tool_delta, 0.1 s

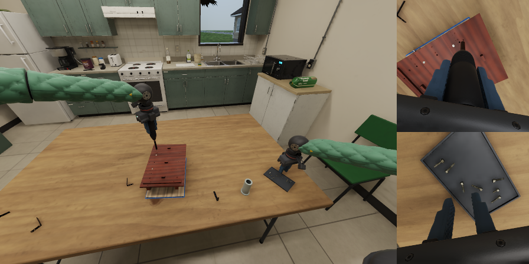R 506 675 524, 0 100 0, -97 0 -23, 26. L -259 447 624, 0 100 0, 65 0 76, 36. Base. Camera 1491, 0 60 80, 100 0 0

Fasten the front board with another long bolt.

R500500507500500500483 L501500501500500500464 B500500500
